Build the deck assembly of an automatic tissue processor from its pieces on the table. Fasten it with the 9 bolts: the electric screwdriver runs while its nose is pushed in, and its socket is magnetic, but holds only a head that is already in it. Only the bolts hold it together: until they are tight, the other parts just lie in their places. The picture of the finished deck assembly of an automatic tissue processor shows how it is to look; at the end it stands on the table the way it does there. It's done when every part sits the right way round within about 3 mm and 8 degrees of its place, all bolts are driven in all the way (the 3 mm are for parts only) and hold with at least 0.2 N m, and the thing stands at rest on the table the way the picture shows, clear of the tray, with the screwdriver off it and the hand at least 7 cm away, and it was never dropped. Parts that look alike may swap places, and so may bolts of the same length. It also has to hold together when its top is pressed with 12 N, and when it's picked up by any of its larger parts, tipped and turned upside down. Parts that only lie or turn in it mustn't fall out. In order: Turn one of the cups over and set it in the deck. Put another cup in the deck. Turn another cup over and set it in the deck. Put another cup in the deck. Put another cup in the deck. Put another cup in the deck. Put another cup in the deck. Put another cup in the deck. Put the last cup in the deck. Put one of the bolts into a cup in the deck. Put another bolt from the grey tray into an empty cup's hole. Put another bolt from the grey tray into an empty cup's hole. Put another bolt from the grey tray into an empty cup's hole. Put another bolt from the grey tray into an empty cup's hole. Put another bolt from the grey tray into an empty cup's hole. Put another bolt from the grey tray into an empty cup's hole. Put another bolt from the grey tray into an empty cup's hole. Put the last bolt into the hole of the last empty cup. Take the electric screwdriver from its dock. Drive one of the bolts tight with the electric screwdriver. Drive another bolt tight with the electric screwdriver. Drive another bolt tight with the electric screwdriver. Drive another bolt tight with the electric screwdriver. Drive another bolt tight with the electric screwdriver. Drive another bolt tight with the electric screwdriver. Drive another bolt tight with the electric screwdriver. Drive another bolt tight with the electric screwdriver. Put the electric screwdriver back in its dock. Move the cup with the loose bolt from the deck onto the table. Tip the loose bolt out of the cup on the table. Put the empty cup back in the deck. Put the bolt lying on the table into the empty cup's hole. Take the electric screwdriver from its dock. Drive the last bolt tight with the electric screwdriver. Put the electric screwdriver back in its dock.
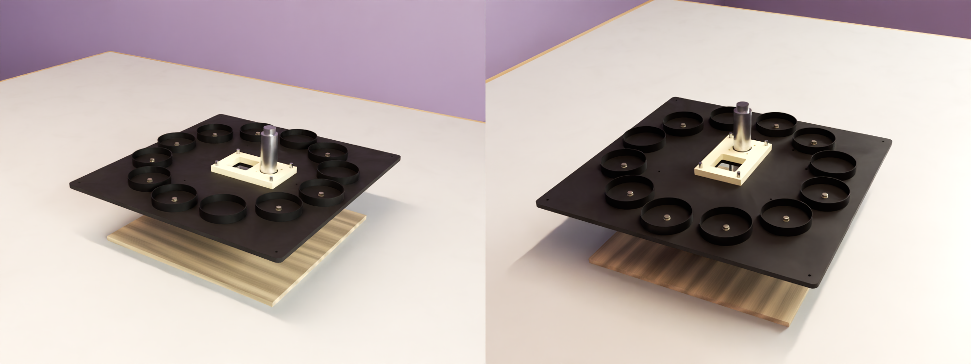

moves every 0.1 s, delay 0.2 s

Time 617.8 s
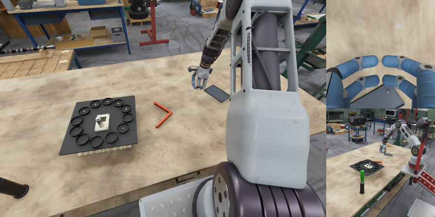C548 R555640420488599504494495600005t519489631i518510631m482510631r482490631e551514347 E484548

R533517513501516501500
R524513509501511500500
R512506505
R504502501500502500500
R500500500
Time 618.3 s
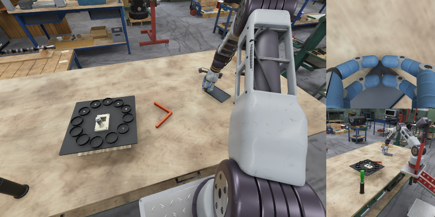C548 R572649427488599509523494597005t519489631i518510631m482510631r482490631e562526351 E484548

hold
hold
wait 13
R498502501500499500500
R495504502500497499500
R494505502
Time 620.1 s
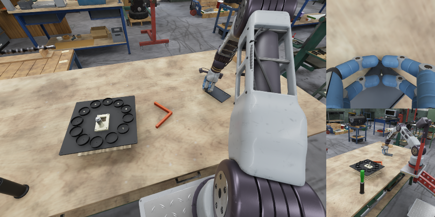C548 R573649427488599509524495597005t519489631i518510631m482510631r482490631e563526352 E484548

R496505501500498499500
R499505501
R500505500
hold
Rt500501500i500499500m500499500r500501500
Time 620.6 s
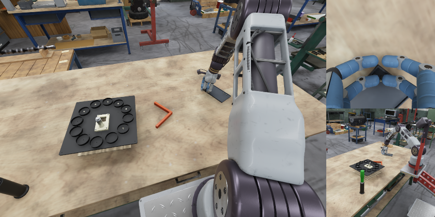C548 R571652428489599508520494598005t519489631i518510631m482510631r482490631e561528353 E484548

Rt500505500i500496500m500496500r500504500
Ri500495500m500495500r500505500
Rt500505500i500495500m500495500r500505500
Rt500502498i500497498m500497498r500503498
Ri500497498m500496498r500503498
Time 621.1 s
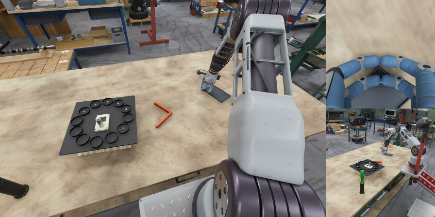C548 R571652428489599508520494598000t519493631i518507631m482507631r482493631e561529353 E484548

Rm500496497
hold
hold
hold
hold
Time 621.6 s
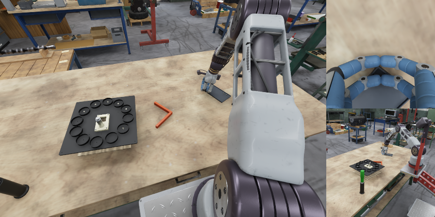C548 R571652428489599508520494598000t519493630i518506630m482507631r482493631e561529353 E484548

hold
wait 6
R499496498500497500500
R497491494501494500500
R495489489502487499500
R493491484502479499500
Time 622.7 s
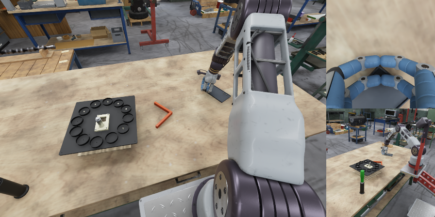C548 R570651427488599508517494598000t519493630i518506630m482507631r482493631e561528353 E484548

R492494481502475500500
R492495480502475500500
R493496480502475500500
R493496480502474500500
R493496479501474501500
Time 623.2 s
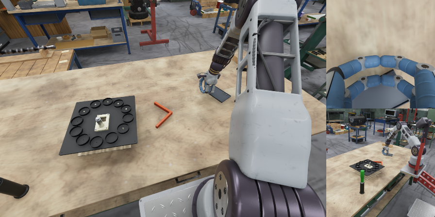C548 R566647418487599507478490597000t519493630i518506630m482507631r482493631e560520349 E484548

R493497480501475501500
R495499481502475501500
R496499482502475501500
R496500482501475501500
R496499483501474502500
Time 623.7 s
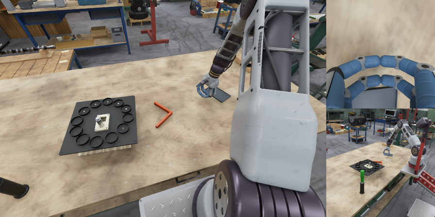C548 R563646407483598504437486576000t519493630i518506630m482507631r482493631e559514345 E484548

R496499483501474502500
R496500483501475502500
R496501483501475502500
R497500484501474502500
R496500484501474502500
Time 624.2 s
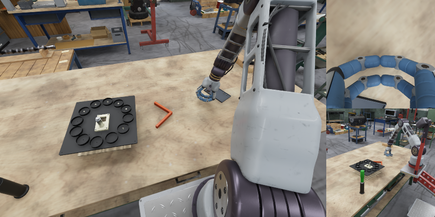C548 R560646398480598497410482539000t519493630i518506630m482507631r482493631e559511343 E484548

R496502485500475502500
R497502486500475502500
R497502487500475502500
R496502487500475502500
R496503488499474502500
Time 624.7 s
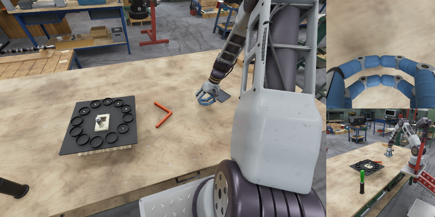C548 R558646390479597489403478493000t519493630i518506630m482507631r482493631e559509342 E484548

R496503488499474502500
R496503489499475502500
R496504488499475502500
R496505489499475502500
R495506489499475502500
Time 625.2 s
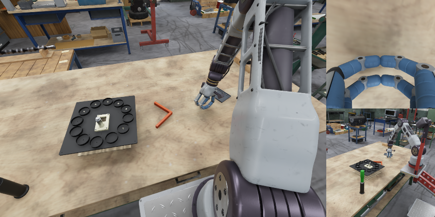C548 R556648383483596479417475450000t519493630i518506630m482507631r482493631e556510343 E484548

R494506489498475502500
R495505492498480501500
R497503495499486501500
R498501497500492500500
R499500499500497500500
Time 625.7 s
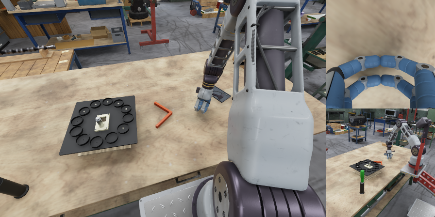C548 R554651378491595471446471421000t519493630i518506630m482507631r482493631e552511345 E484548

hold
hold
hold
R501501500m500497498
R501503500
R501504500i500498499
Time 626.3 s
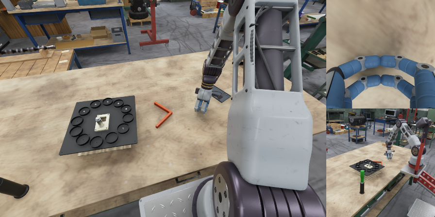C548 R554651377492595471450471419000t519493630i518506630m482507631r482493631e552512345 E484548

R500503500m500498498r500502498
R500502500t500501499
R500502500m500498499r500502499
R500502500i500499499m500498499
hold
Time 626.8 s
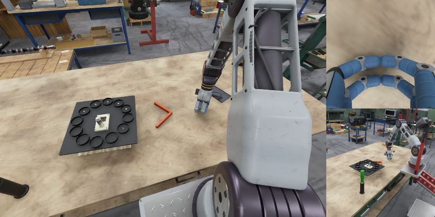C548 R554652377492595471449471419000t519493630i518506630m482507631r482493630e552513346 E484548

R500500500
hold
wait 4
Rt499500500i500499500m500499499r500501499
Rt500498500i500502500m500502499r500498499
Rt500496500i500504500m500504500r500496500
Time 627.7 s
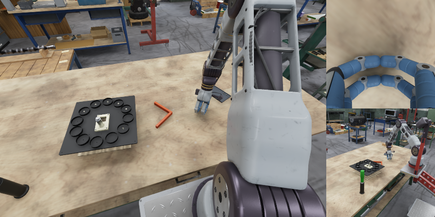C548 R554653377492595471449471419000t519493630i518507630m482507631r482493631e552513346 E484548

Ri500504500
hold
hold
Rt500497500i500504500m500504500r500494501
R500499500r500493501
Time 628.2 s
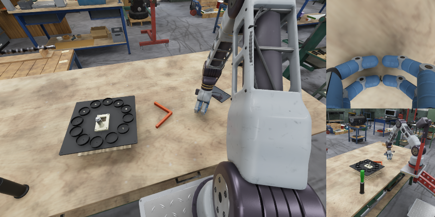C548 R554653377492595471449471419005t519489630i518511630m482511631r482490630e552513346 E484548

Rm500503500
R500499500
Rr500501500
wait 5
R500498500499500496500
R499497501498500492500
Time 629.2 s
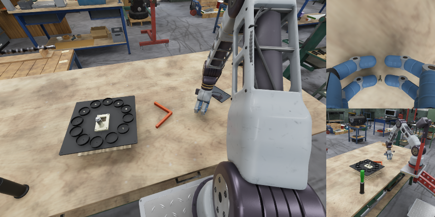C548 R554652377492595471449471419012t519486630i518514630m482514631r482486631e552512345 E484548

R497496501496499485500
R497496501493499480500
R496496502493498477500
R496497502493498476500
R495497502493497475500
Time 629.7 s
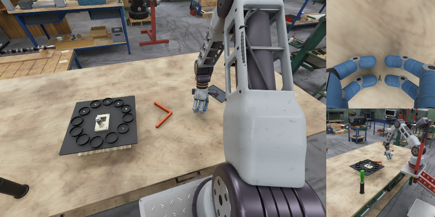C548 R554650377510593465445476420012t519486630i518514630m482514631r482486631e544514347 E484548

R495498502492497475500
R495498502492496476500
R495499502492496477500
R495499502491495477500
R495500502491495477500
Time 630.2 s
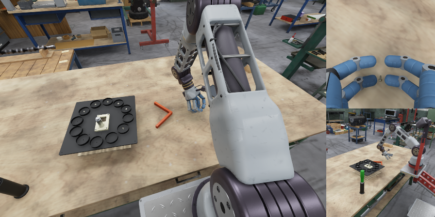C548 R553648378550574454441490420012t519486630i518514630m482514631r482486631e528525353 E484548

R494500502491495477500
R495501501490495478500
R496501501491495482500
R498501501494497487500
R499501500497498493500
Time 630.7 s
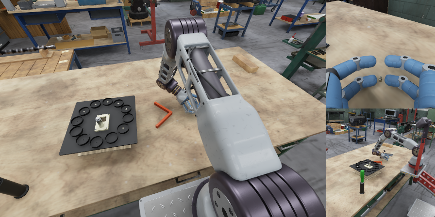C548 R551647379577539450446499416012t519486630i518514630m482514631r482486631e515545358 E484548

hold
hold
R500500500
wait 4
R500500500500501500500
R500499501500504500500
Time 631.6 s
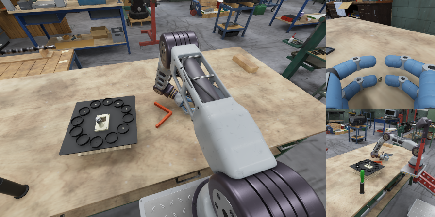C548 R550647379583526451449500414012t519486630i518514630m482514631r482486631e512552359 E484548

R500498501500507500500
R500498502500510500500
R499500502500512500500
R500501501500509500500
hold
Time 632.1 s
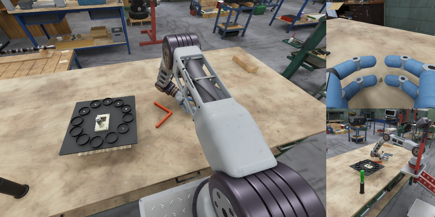C548 R550646380577527442440500420012t519486630i518514630m482514631r482486631e514554360 E484548

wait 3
R500501500
R500502499501500501500
R501504499502499502500
hold
R500502500
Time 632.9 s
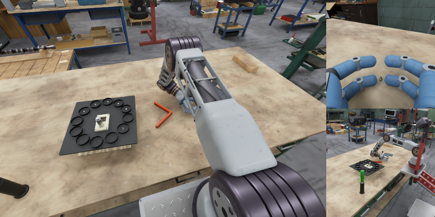C548 R550647380573527438435500424012t519486630i518514630m482514631r482486631e516556361 E484548

R500502500
R500502500
R500502500
R500500500
hold
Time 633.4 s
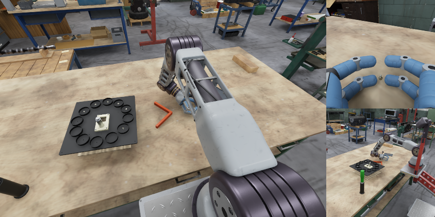C548 R550648379574529439436501423012t519486630i518514630m482514631r482486631e516556361 E484548

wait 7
Rt500501500i500499500m500498500r500502500
Rt500505500i500495500m500495500r500505500
Rr500505500
Rt500504500i500495500m500495500r500505500
Rt500503500i500495500m500495500r500506500
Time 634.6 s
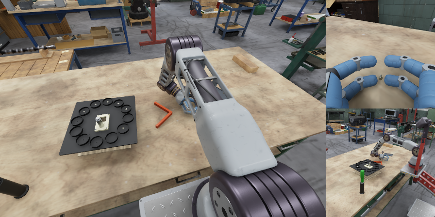C548 R550648379574529439436501423009t519488630i518513630m482513631r482487631e516556361 E484548

Rt500503500i500495500m500495500r500506500
Rt500504500i500495500m500495499
Rt500499499i500499499m500498498r500502498
Rt500501498i500497497m500495496r500505495
Rt500503497i500494495m500492494r500509494
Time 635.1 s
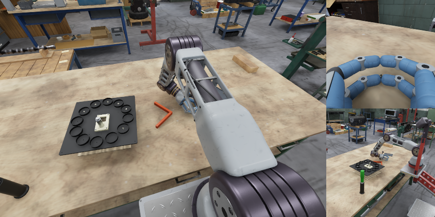C548 R550648380574529439436501423000t519493631i518506631m482508632r482492633e516556361 E484548

Rt500505497i500493495m500490494r500510493
Rt500504498i500493496r500510494
Rt500503498i500494497m500491495r500509494
Rt500502499i500496498m500492496r500508496
Rt500501499i500497498m500493496r500507496
